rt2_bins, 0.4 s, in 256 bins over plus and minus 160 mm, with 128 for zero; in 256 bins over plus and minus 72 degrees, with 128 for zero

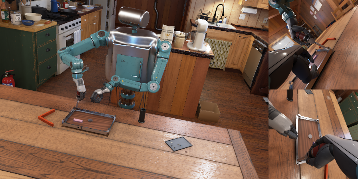R 465 -264 149, -25 -28 -93, 67 64 -37, 25, tips 16 25 124, 24 66 125, 7 66 124. L 394 -175 74, 36 -21 -91, -78 47 -42, 3, tips 18 -34 106, 18 -60 108, 7 -44 74. Base. Camera 1770 231 911, -89 -9 -44, -16 98 12

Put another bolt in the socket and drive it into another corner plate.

0 129 129 128 128 128 128 227 128 128 128 128 128 128 128 128 128 128 128 128 128 128 128 248 128 128 128 128 128 128 128 128 128 128 128 128
